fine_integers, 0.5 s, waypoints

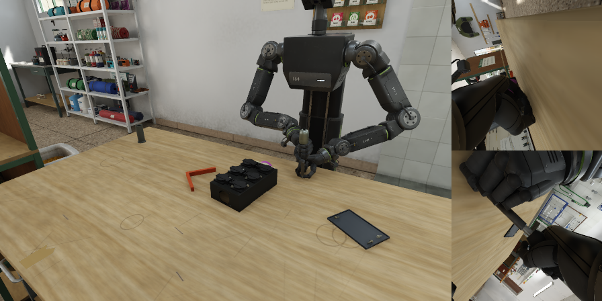R 469 110 117, 95 15 -27, -20 96 -17, 0, tips 30 53 86, 17 30 59, 5 26 62, -7 23 59, -18 23 58. L 408 103 5, 85 1 -53, -1 100 0, 0, tips 15 -34 90, 16 -45 91, 6 -38 53, -8 -36 47, -18 -35 43. Base. Camera 1338 426 577, -72 -55 -42, -59 81 -5
46888,11037,11692,-3117,18144,-141,0,2964,5347,8592,1653,3019,5852,458,2603,6229,-689,2283,5900,-1772,2291,5829,40759,10315,459,-127,21319,89,0,1512,-3355,9019,1613,-4488,9142,581,-3793,5305,-826,-3636,4725,-1848,-3477,4286,0,0,0

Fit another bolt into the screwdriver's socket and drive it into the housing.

46817,11105,11350,-3093,18119,-140,0,2879,5520,8531,1660,3733,4572,372,4000,5022,-874,3772,4496,-1866,3393,3631,40754,10297,486,-125,21320,90,60,1650,-4061,8609,1679,-3968,8907,581,-3797,5300,-831,-3610,4755,-1830,-3477,4279,1,7,0
